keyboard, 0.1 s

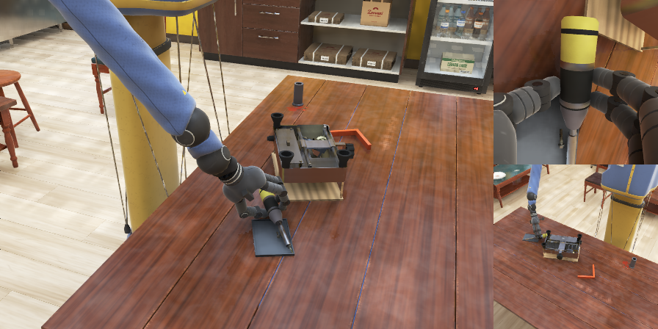R 68 714 1058, 54 76 37, 79 -60 8, 31, tips 0 -27 177, 15 26 178, -15 26 178. Base. Camera 757, 0 48 87, 100 -1 0

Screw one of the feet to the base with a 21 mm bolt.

> a1 k1 q1 j2 x15
